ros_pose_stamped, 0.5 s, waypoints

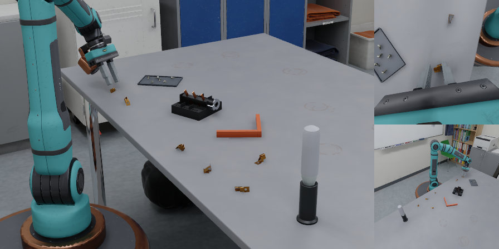R 515 109 41, -8 -46 -88, -99 17 1, 26. Base. Camera -1161 -1178 764, 79 47 -40, 49 -87 -3
pose: {position: {x: 0.5153, y: 0.1093, z: 0.0409}, orientation: {x: 0.628, y: -0.740, z: 0.153, w: 0.187}}
gripper: {position: 0.0260}
base: {forward: 0.0000, left: 0.0000, turn_left: 0.000}

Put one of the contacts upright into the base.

pose: {position: {x: 0.5198, y: 0.1179, z: 0.0146}, orientation: {x: 0.618, y: -0.748, z: 0.151, w: 0.190}}
